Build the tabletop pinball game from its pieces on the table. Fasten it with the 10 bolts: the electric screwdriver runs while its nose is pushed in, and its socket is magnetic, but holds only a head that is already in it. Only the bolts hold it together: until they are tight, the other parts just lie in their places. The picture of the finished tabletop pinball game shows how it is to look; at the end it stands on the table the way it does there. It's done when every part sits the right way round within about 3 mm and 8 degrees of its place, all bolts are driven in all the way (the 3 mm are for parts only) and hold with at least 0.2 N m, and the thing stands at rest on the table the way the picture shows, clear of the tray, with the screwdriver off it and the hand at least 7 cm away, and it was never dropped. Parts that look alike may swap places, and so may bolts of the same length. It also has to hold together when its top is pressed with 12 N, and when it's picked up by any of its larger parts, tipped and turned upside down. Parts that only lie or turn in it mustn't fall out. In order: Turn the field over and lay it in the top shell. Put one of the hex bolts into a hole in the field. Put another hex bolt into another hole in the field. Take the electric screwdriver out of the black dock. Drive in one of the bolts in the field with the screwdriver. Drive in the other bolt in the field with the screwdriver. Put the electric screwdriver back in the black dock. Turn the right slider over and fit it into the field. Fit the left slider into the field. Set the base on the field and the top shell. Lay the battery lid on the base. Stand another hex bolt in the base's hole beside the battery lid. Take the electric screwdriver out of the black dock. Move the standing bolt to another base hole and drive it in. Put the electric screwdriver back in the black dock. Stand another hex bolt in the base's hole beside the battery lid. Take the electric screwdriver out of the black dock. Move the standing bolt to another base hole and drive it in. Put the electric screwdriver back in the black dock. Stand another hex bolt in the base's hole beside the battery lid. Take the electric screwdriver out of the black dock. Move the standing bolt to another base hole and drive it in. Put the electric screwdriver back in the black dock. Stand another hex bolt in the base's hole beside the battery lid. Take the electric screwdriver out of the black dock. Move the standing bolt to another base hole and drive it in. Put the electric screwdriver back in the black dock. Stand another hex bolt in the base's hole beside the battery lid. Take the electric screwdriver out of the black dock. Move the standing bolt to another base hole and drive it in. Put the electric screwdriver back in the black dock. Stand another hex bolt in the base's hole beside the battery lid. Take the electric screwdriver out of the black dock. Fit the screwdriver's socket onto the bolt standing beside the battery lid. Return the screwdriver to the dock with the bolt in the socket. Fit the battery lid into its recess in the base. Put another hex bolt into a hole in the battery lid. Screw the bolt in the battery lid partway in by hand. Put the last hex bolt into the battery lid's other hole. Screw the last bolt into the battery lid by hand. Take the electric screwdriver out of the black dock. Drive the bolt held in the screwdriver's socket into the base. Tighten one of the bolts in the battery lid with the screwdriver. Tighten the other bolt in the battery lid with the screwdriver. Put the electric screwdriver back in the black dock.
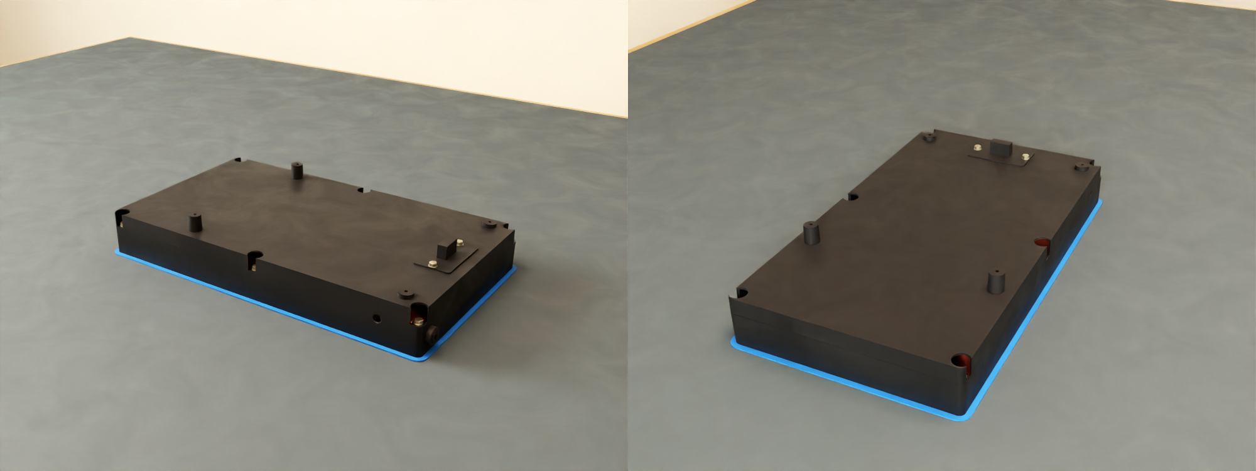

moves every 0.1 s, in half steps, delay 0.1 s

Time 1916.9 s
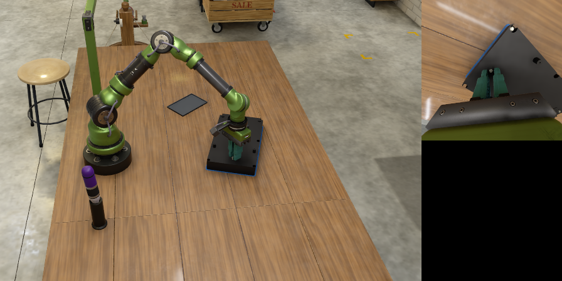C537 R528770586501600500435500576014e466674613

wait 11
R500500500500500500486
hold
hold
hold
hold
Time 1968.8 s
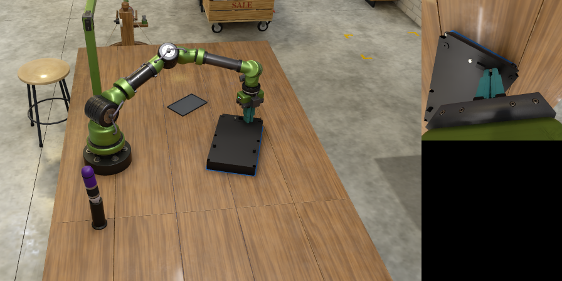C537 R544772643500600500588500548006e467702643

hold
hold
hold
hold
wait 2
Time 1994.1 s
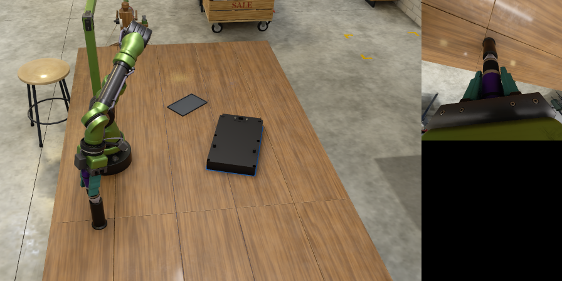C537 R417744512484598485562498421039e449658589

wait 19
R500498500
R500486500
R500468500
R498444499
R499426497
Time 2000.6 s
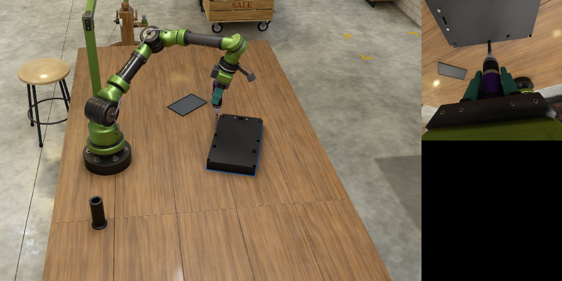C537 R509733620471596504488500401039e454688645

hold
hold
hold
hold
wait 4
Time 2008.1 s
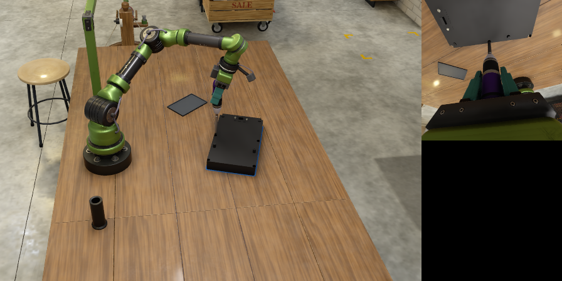C537 R509733620471596504488500401039e454688645

hold
hold
hold
hold
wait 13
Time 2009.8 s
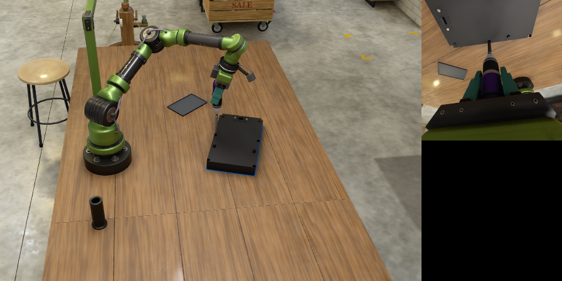C537 R509733620471596504488500401039e454688645

hold
hold
hold
hold
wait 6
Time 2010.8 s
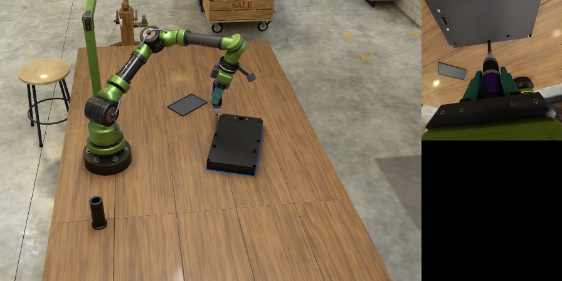C537 R509733620471596504488500401039e454688645

hold
hold
hold
hold
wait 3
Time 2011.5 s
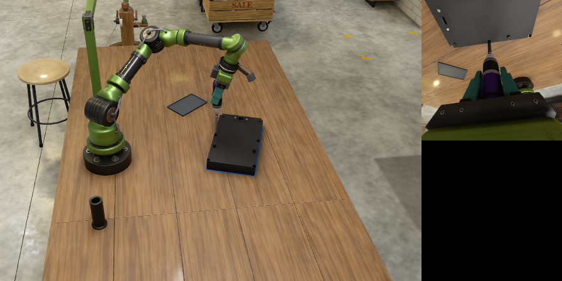C537 R509733620471596504488500401039e454688645

hold
hold
hold
hold
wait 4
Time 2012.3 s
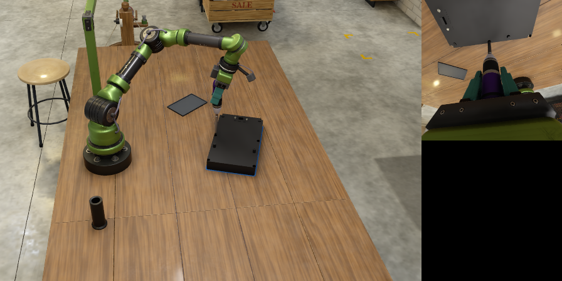C537 R509733620471596504488500401039e454688645

hold
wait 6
R497506501
R494516500
R496516501499500497500
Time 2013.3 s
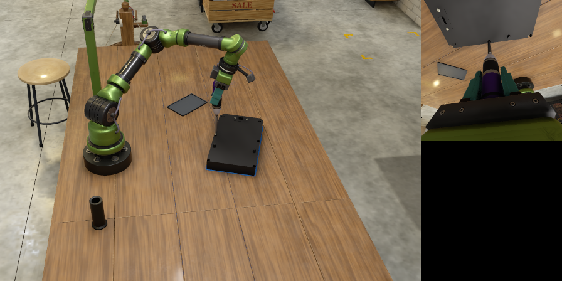C537 R509734620471596504488501401039e454688645

R498508499
hold
hold
hold
hold
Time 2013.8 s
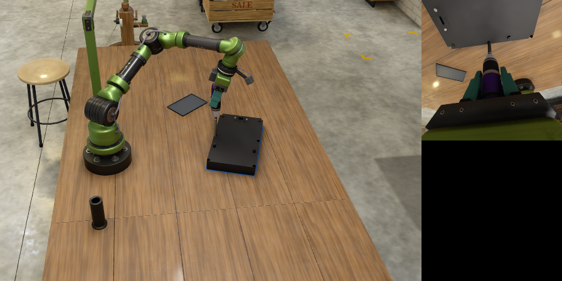C537 R508736620472596503488500401039e453690647

hold
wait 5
R502500501
hold
R499502502
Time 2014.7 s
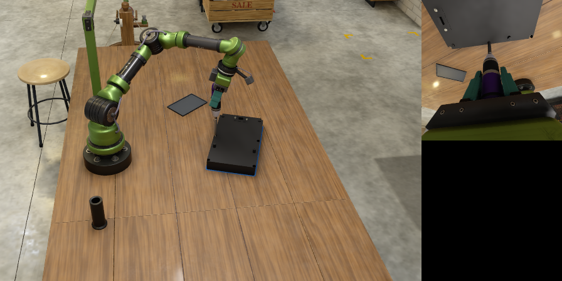C537 R508736620472596503488500401039e453691647

R499502502
R502502501
R504500501
R503500503
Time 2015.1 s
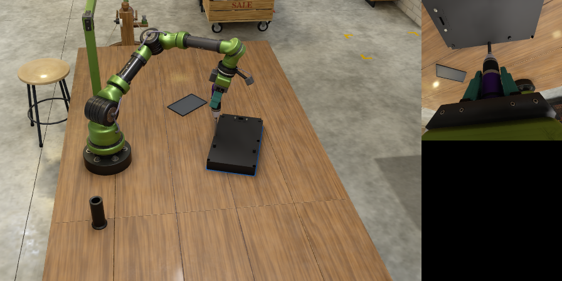C537 R509737620472596503488500401039e453691648

hold
R499498502
R496498501
R497498497
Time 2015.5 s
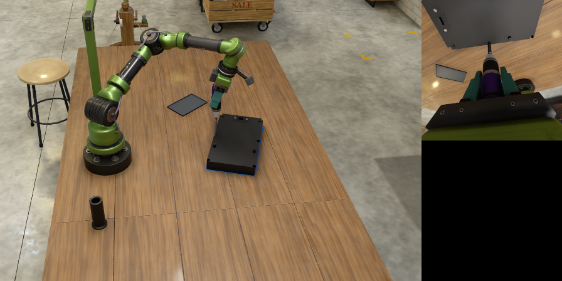C537 R508737620472596503488499401039e454691648

R499496496
R504496495
R505498497
R504498501
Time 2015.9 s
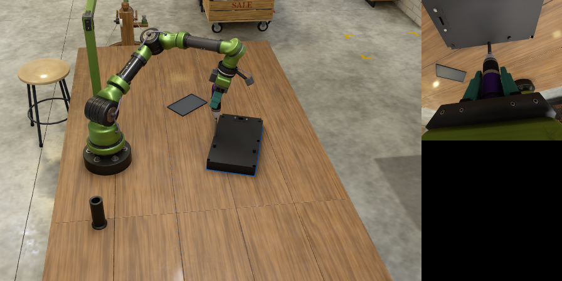C537 R509737620472596504488500401039e453691647

R504498506
R503498505
R499498504
R495498503
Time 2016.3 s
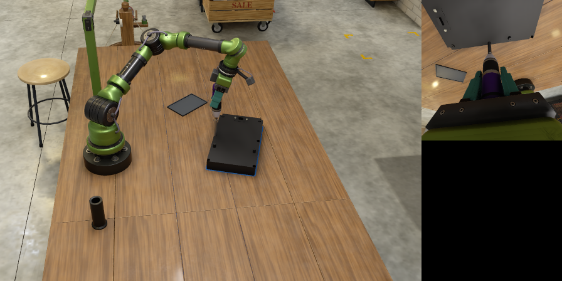C537 R509737620472596503488499401039e454691647

R494498498
R497496495
R502496494
R506498496
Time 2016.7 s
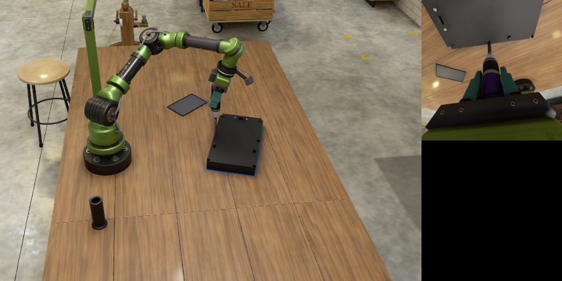C537 R508737620473596503488500401039e453691648

R507498498
R506498502
R503500505
R500500506
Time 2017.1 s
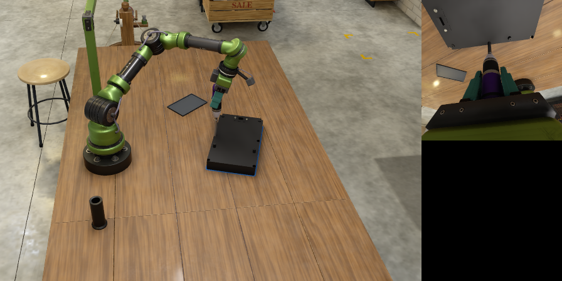C537 R509737620471596504488500401039e454691647

R497500503
hold
R498500499
R499500497
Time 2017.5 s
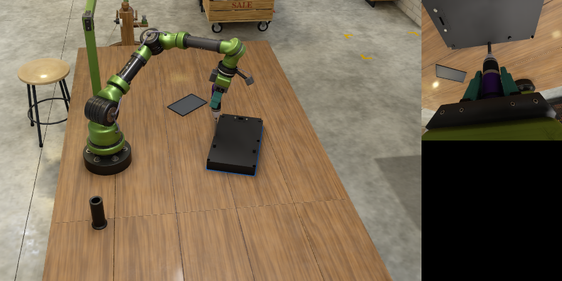C537 R508737620472596503488500401039e453691648

R501500496
R503502497
R504502499
R503502503
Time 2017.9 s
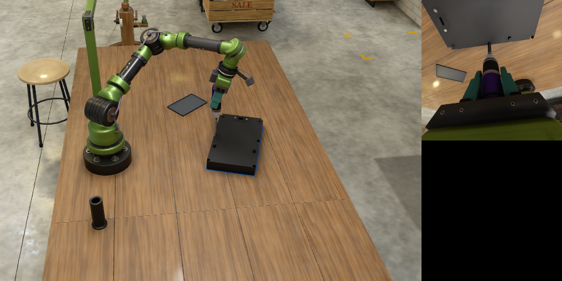C537 R509737620472596504488500401039e454691647

R501502504
hold
R498504499
hold
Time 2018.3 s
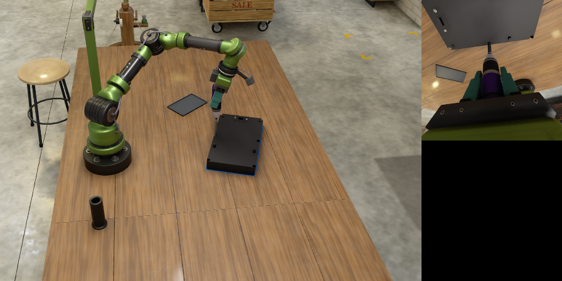C537 R509737620472596503488499401039e454691648

hold
hold
hold
hold
hold
hold
hold
hold
hold
R500502500
R500500500
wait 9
R500500500
R502498501
R502496501
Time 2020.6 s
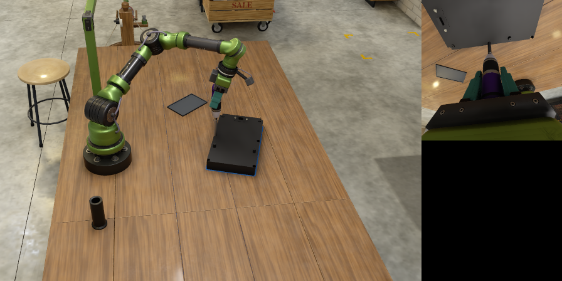C537 R509737620472596503488500401039e453691648

R502494501
R502496501
R502500501
R502502501
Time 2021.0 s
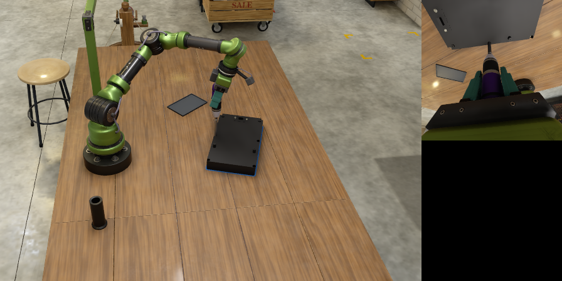C537 R509737620472596503488500401039e454691647

hold
hold
R500500500
hold
hold
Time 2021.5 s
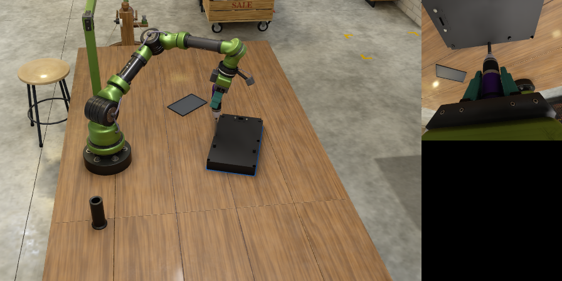C537 R509737620472596503488500401039e454691647

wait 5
R502496501
hold
R499496502
hold
R499502502
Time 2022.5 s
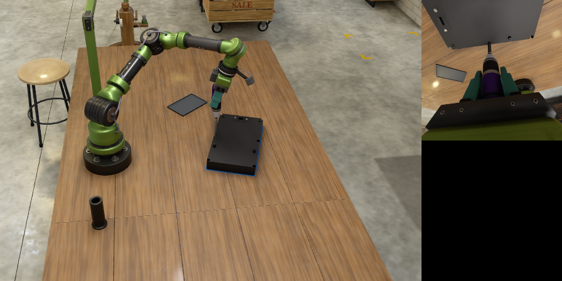C537 R509737620472596503488500401039e454691647

R500504500
hold
hold
hold
hold
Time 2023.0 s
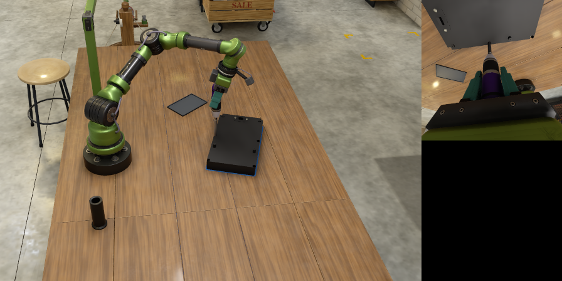C537 R509737620472596503488500401039e453691648

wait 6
R500498500
R502496501
R503496499
hold
R503500499
R503502499
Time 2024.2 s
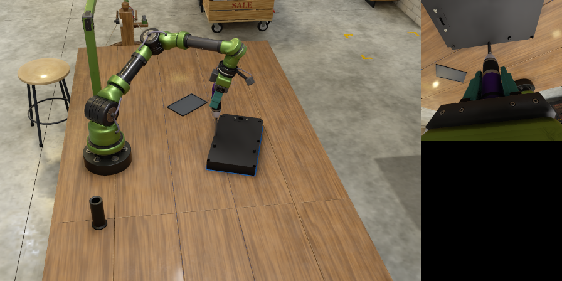C537 R509737620472596503488500401039e454691647

hold
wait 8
R500498500
R499496502
R501496503
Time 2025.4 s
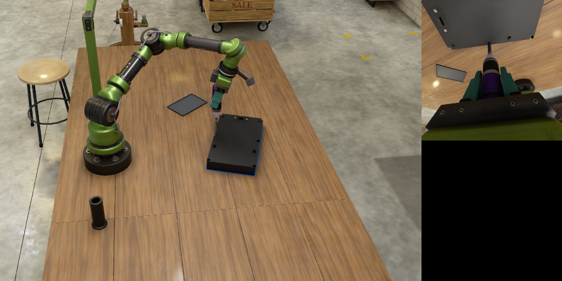C537 R509737620472596503488500401039e454691647

R503496503
R503498503
R502502501
hold
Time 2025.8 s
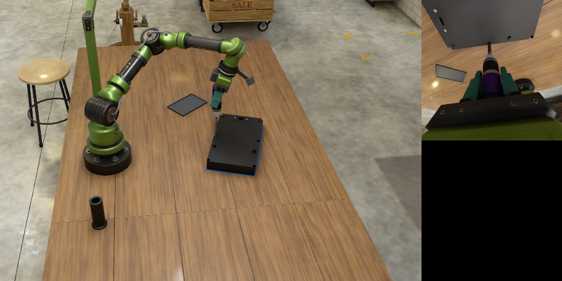C537 R509737620471596502488499401039e454691647

hold
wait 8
R500498500
R501496498
R499494497
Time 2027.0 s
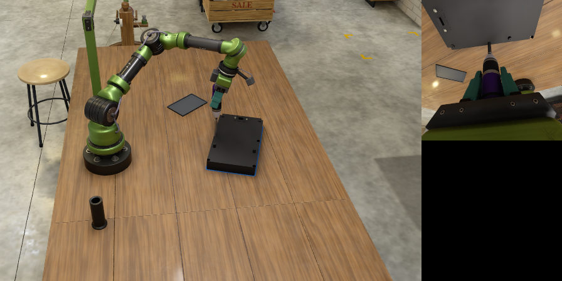C537 R509737620472596503488500401039e454691647

R496494499
R498500499
R500504500
hold
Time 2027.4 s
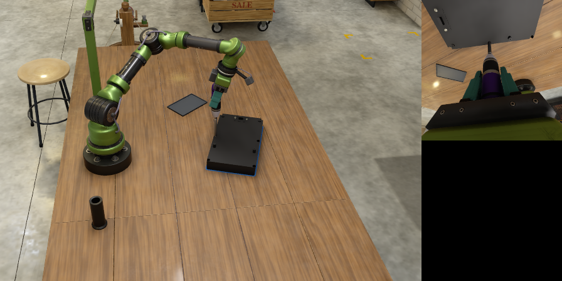C537 R508737620473596503488500401039e453691648

hold
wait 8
R502496501
R504494501
R504494499
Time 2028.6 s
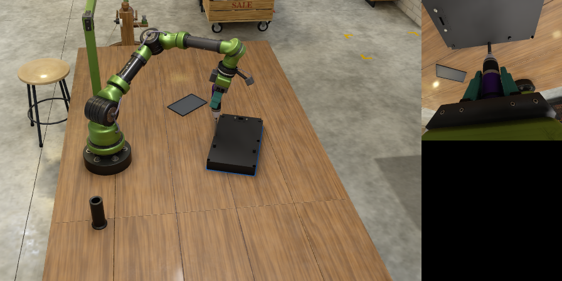C537 R509737620472596503488500401039e453691648

R504496499
R504500499
R503504499
R503502499
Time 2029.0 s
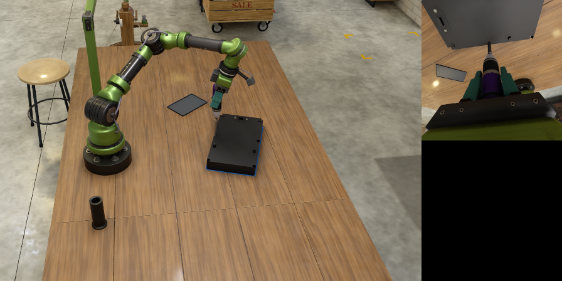C537 R509737620471596503488500401039e454691647

hold
hold
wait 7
R499496502
R499494502
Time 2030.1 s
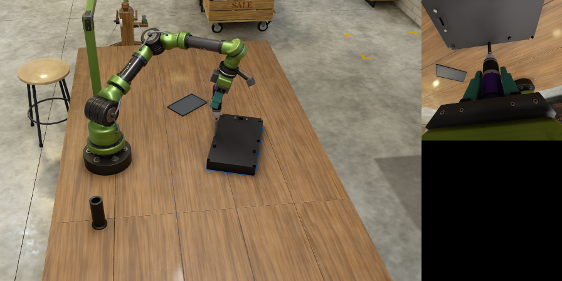C537 R509737620471596504488500401039e454691647

R499496502
R497498501
hold
R499498497
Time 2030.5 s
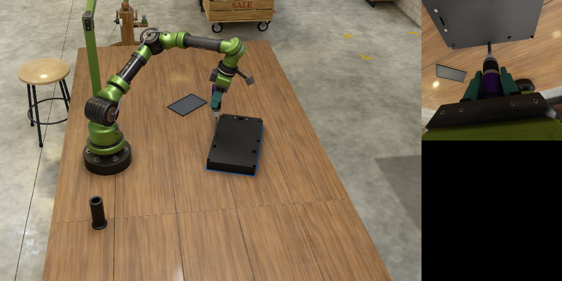C537 R509737620472596503488500401039e453691647

R501498496
R505498497
R506498500
R506496502
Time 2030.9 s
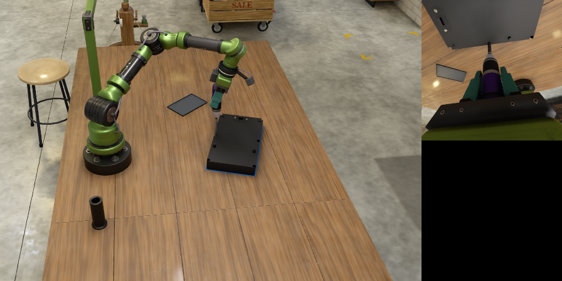C537 R509737620472596504488500401039e454691647

R503496505
R498498506
R497498503
R496498501
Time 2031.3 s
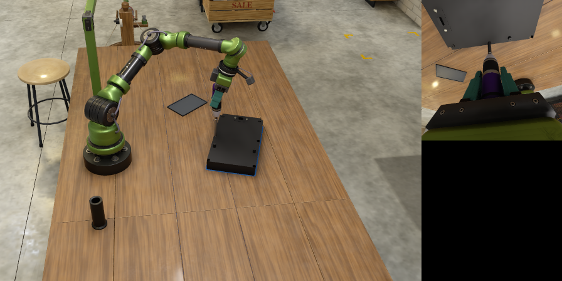C537 R509737620472596502488499401039e454691647

R497498497
R500500494
R504498493
R508498496
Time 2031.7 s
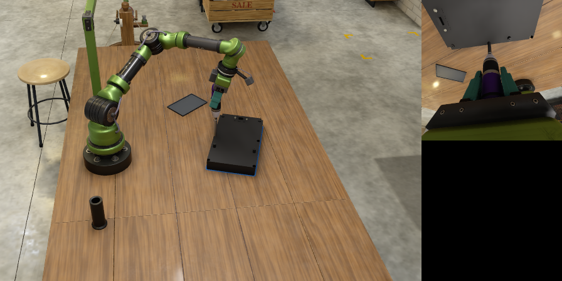C537 R509737620472596504488500401039e453691648

R508496502
R504496506
R500498506
R498498506
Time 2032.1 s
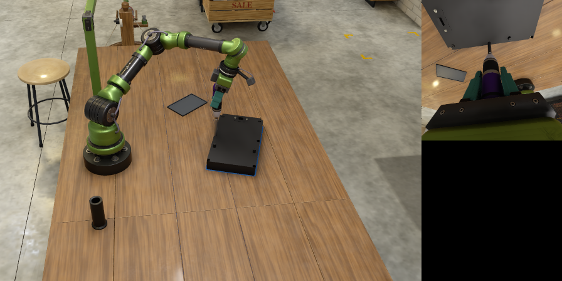C537 R509737620471596503488499401039e454691646

R495498503
R494498498
R496498494
R501496492
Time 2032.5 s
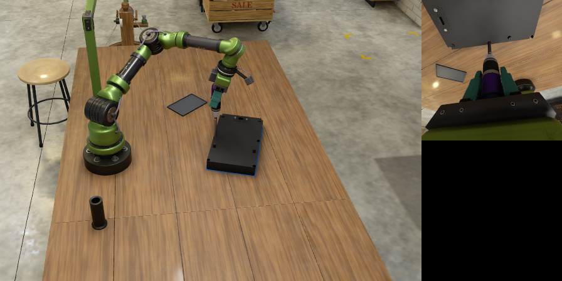C537 R508737620473596503488500401039e453691648

R506498494
R509498497
R509498505
R506498508
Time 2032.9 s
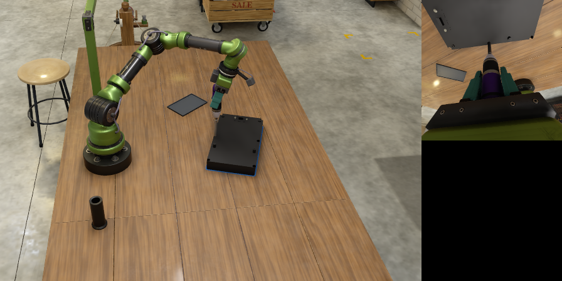C537 R509737619471596504488501401039e454690646

R498500506
R493500502
R494500498
R499502496
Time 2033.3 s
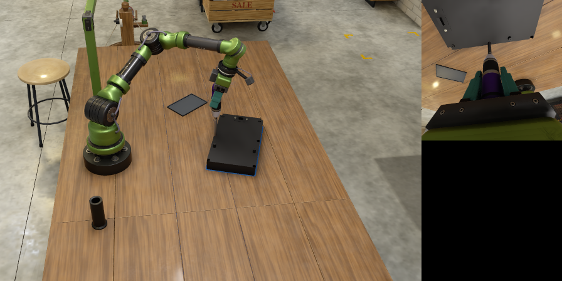C537 R509737620473596503488500401039e453691648

R503500497
R506500500
hold
R503498503
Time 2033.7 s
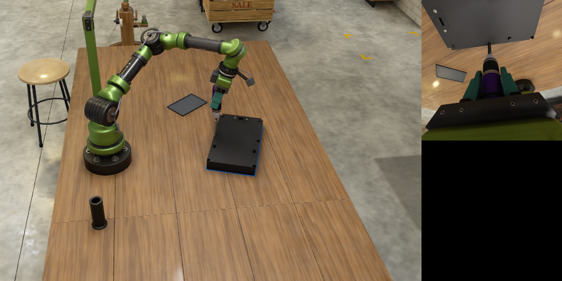C537 R509737620472596503488500401039e454691647

R499498504
hold
R499498502
R500498500
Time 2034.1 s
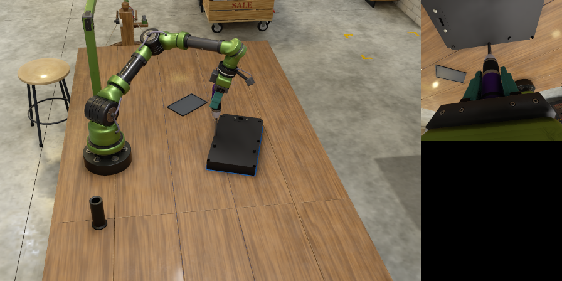C537 R509737620472596503488499401039e454691648

hold
R502500501
hold
R502500501
hold
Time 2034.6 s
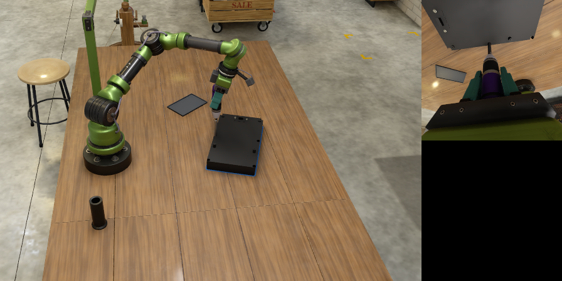C537 R509738620472596503488499401039e454692648

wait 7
R502500501
R502504501
R502506501
R501506503
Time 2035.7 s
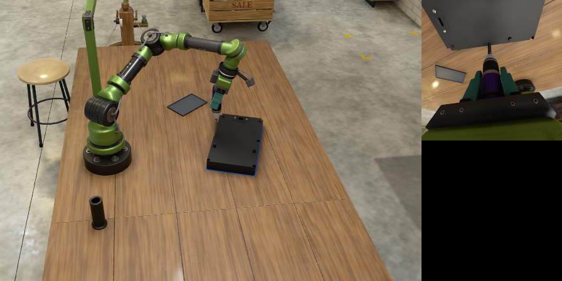C537 R509738620472596503488499401039e454692648

R501508503
R502508501
R500508500
R500510500
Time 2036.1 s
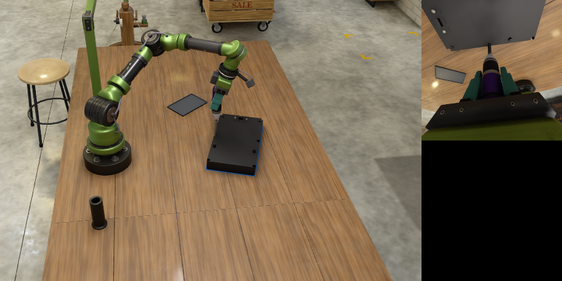C537 R509739620471596503488499401039e454693648

hold
R500510500
hold
hold
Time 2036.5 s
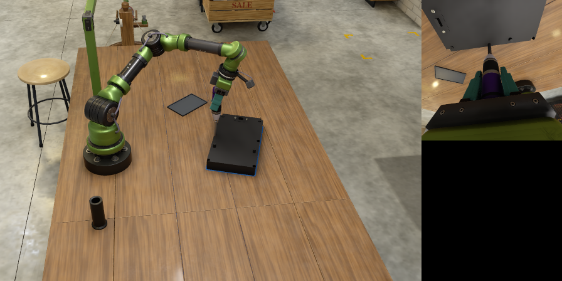C537 R509740620472596503488500401039e454693648

hold
hold
R499510502
hold
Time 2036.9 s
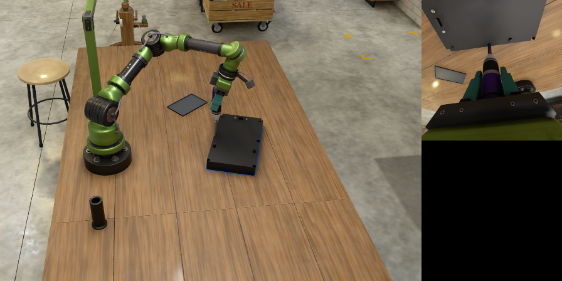C537 R509740620472596503488500401039e454693648

hold
R502510501
hold
hold
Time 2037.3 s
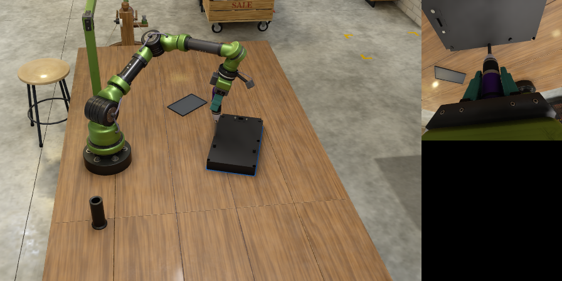C537 R509740620472596503488499401039e454693648

hold
hold
hold
hold
